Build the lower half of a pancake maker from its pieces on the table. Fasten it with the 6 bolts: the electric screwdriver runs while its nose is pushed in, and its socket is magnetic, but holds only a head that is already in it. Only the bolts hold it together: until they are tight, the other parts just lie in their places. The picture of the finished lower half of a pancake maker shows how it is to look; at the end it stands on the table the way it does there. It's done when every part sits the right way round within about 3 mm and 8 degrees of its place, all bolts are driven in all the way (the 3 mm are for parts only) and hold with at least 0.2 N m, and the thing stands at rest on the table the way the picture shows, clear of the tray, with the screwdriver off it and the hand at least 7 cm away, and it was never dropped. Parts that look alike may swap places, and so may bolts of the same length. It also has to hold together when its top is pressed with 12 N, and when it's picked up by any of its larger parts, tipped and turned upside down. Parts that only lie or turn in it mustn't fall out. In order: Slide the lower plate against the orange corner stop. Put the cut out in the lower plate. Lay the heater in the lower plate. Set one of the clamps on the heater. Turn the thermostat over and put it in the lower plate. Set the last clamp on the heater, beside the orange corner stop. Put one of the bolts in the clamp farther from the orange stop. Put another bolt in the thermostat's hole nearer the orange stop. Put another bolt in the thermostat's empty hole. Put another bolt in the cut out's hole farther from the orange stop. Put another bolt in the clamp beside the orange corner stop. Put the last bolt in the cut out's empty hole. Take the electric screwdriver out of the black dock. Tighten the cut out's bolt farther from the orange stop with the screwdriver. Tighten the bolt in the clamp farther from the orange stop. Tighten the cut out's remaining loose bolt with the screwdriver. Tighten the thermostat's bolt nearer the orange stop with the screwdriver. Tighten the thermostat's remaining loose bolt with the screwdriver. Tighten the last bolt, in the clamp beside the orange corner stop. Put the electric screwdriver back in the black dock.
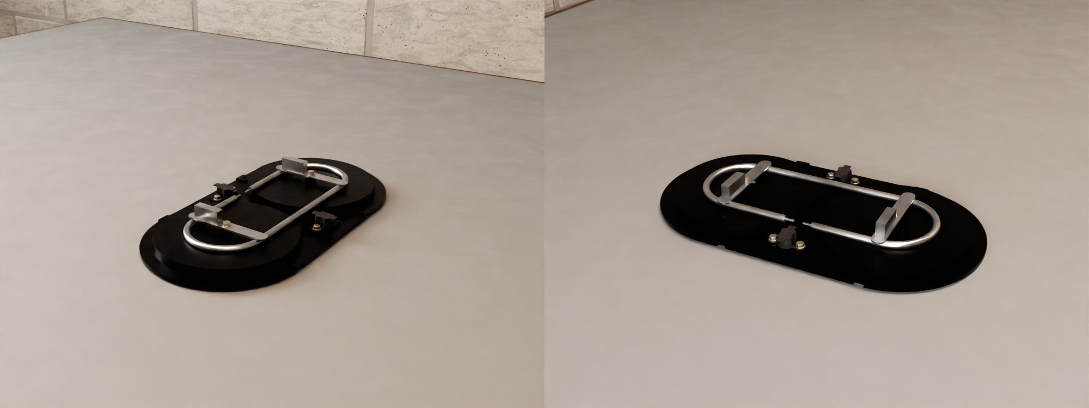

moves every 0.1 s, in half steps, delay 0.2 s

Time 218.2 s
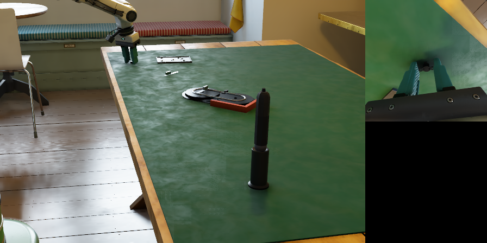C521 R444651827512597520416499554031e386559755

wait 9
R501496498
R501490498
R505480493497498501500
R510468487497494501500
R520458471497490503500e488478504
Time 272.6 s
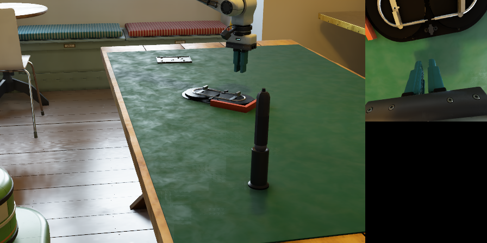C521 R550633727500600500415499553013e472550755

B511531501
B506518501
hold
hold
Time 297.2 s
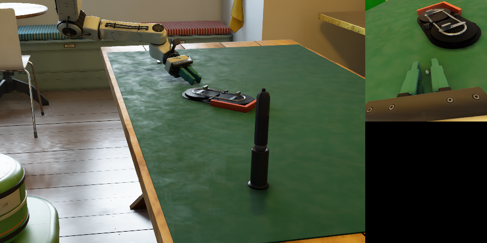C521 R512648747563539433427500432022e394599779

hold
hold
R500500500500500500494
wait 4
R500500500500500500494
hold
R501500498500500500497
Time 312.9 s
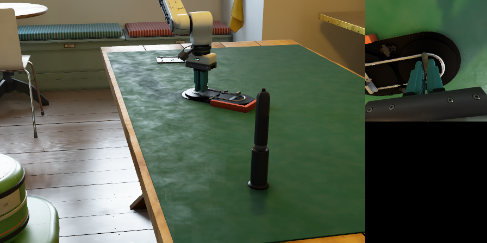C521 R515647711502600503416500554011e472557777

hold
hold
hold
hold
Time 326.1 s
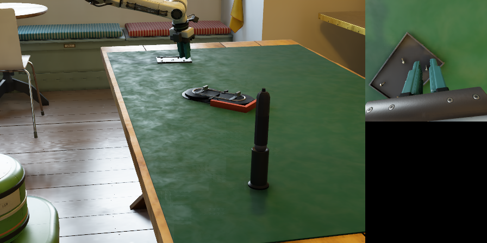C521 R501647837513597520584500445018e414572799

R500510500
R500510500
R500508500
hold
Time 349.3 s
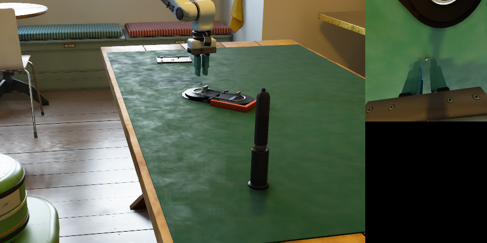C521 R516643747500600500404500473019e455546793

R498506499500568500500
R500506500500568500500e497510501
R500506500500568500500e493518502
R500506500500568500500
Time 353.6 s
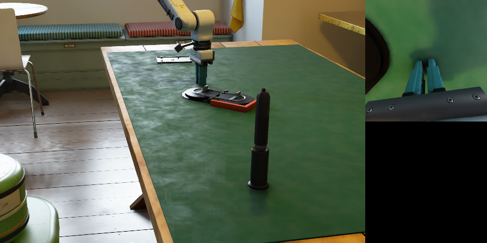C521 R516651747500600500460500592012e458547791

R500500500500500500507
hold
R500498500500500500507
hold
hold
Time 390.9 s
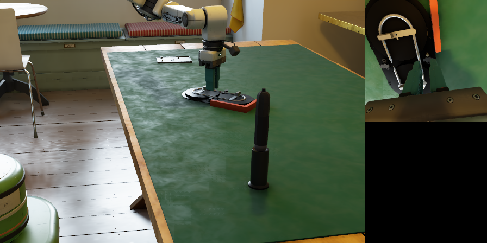C521 R524639695500600500449500414019e471580762

R484466597500470500500
R482466600500468500500
R482468600500468500500
R480472602500466500500e446472561
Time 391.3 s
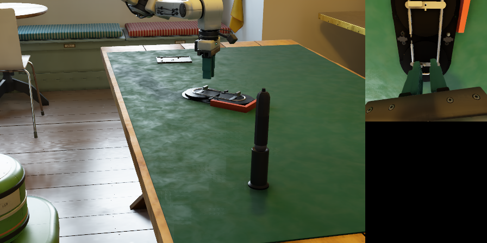C521 R521633712500600500466500406019e462580774

R479476603502466501500e446464563
R478484607501466503500
R478492607499466502500
R477498609500466500500
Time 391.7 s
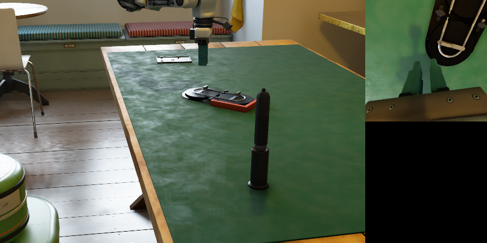C521 R517627733501600500490500401019e449575786

R479500608500466500500
R479500608500466500500
R479500610500466500500
R478500607502466501500e447498516
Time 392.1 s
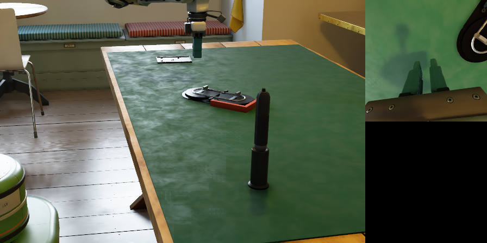C521 R511627758500600500517500402019e432573795

R480500606502466501500
R480500606500466500500
R481498609500466500500
R481500604500466500500
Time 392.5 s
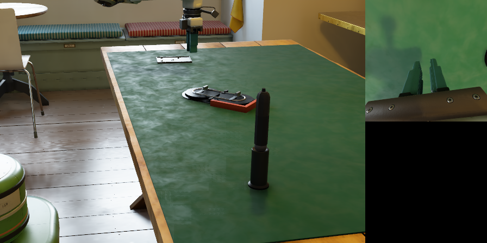C521 R507627781500600500541500409019e422572798

R482504602502466501500
R480512602502466501500
R480520602500466500500e486504499
R480524602501468498500
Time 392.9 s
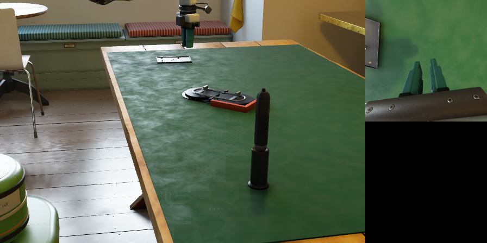C521 R503627800500600500560500420019e417571800

R481528600503468499500
R481530598502468501500
R484532597500468500500
R483538592500470500500
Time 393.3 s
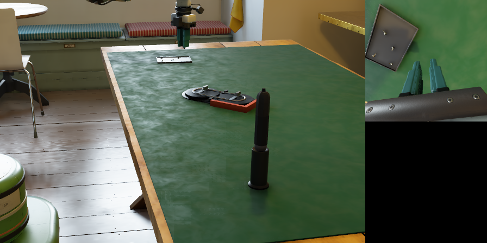C521 R498633823500600500579500439019e416571800

R484544580503474499500
R489542562503482499500
R493538545502488501500
R497530525
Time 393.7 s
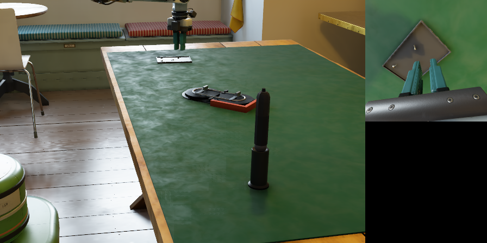C521 R494641841500600500590500456019e421571799

R501520509
R502508501501498498500
hold
hold
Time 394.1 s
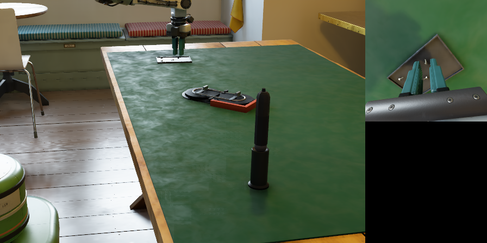C521 R494647846499600500591500459019e425572798

hold
R498500499
hold
hold
hold
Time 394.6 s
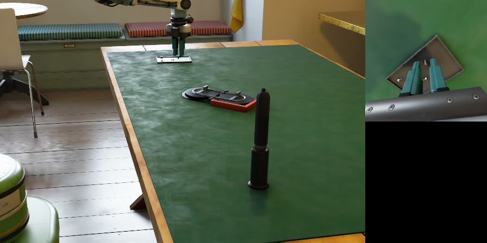C521 R493647846500600500592500460019e424572798

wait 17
R500500500500500500497
R502502501500500500509
R502504501500498500500
R500510500500496500500
R497514501500496500497
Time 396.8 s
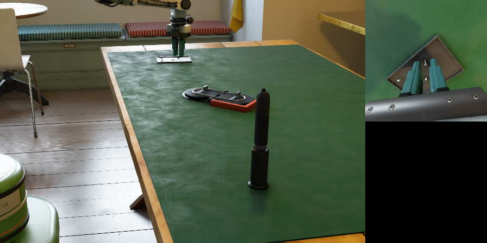C521 R494647846500600500592500460019e425572798

R497514501
R500510500
R500506500
hold
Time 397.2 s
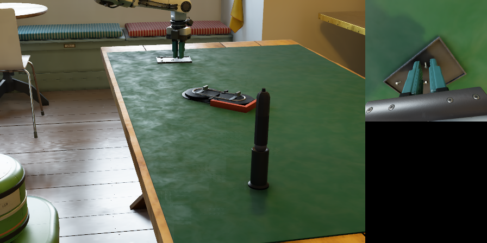C521 R494650846500600500593500462013e426573797

hold
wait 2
R500498500500498500503
hold
hold
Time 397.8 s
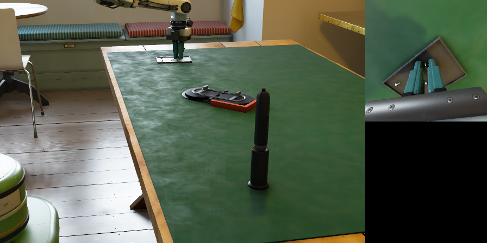C521 R494651846500600500593500463013e426573797

hold
R498500499500502500497
hold
hold
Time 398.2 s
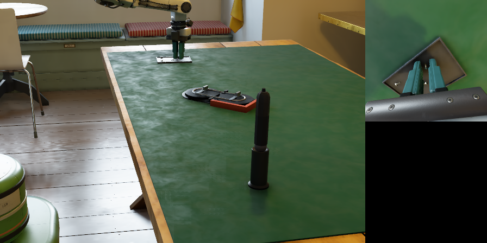C521 R494651846500600500593500462016e426573797

hold
R500498500500498500497
hold
R500498500502500501497
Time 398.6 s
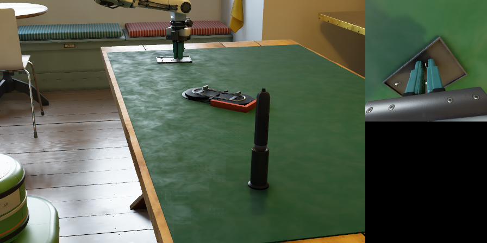C521 R493651846500600500593500462007e426573797

R500500500
R500500500
hold
hold
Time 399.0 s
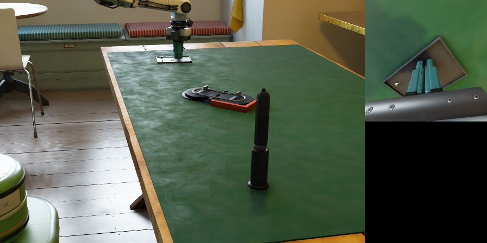C521 R493651846500600500593500463006e426573797

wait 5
R500494500
R501488498
R502478494500502500500
R502470488498506499500
R502458473498516499500
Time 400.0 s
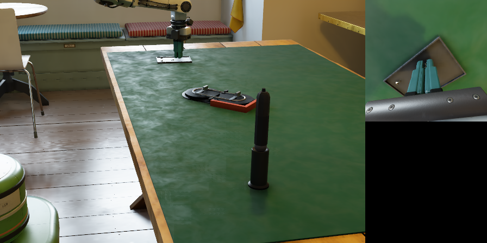C521 R494649846500600500593500462006e425573797

R505452455500528500500
R510450435500540500500
R516452420500550500500
R517458406500556500500e479498505
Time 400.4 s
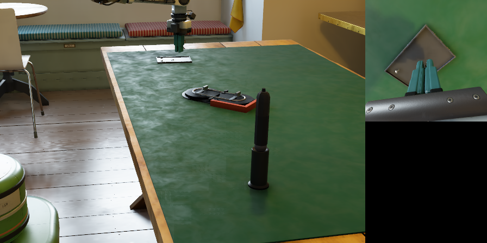C521 R495640839500600500586500449006e420571799

R516466397499560502500
R515480390497562501500
R516490388497564501500
R516496388499566502500
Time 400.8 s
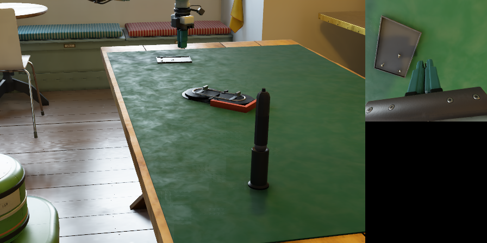C521 R499632817500600501554500416006e415570800

R518498389500566500500
R518498389498566499500
R520498388498566499500e530502495
R519504390499564502500
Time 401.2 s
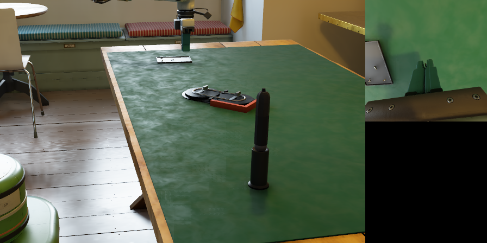C521 R502631794500600501510501401006e417569800

R518512393499562502500
R518524398500560500500
R518534400498558499500
R514544403498556499500e547522478
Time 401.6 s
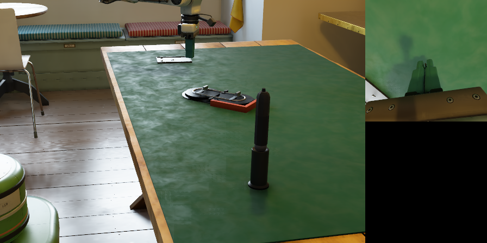C521 R507634772500600501465501406006e426570798

R513550411500552500500
R512552425500544500500
R511548444498534499500
R507538466498520499500
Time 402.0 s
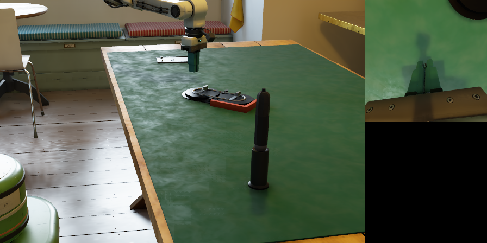C521 R510644753500600501433500425006e436574794

R504526484500510500500
R500518496
R498512499
hold
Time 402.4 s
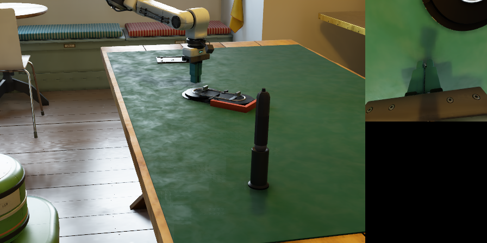C521 R511650749499600500426500433006e439575791

hold
R500500500
hold
hold
R500498500500500500508
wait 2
R500500500
hold
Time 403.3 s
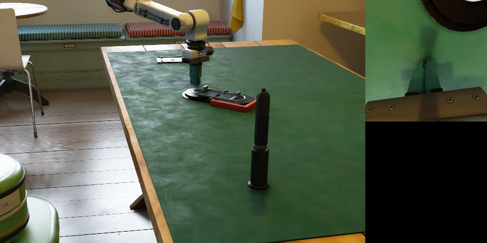C521 R511651749500600500426500433006e438576791

hold
hold
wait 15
R500496500496500494500
R500492500489500489508
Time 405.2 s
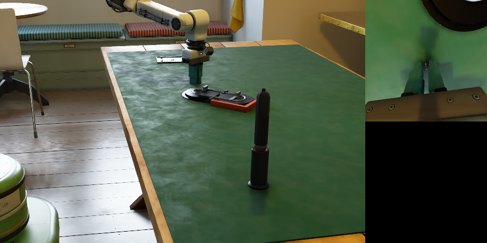C521 R511651749500600500426500433014e439576791

R501490498475500477500
R501490498460500465500
R501492498452500458500e371548499
R501492498449500454500
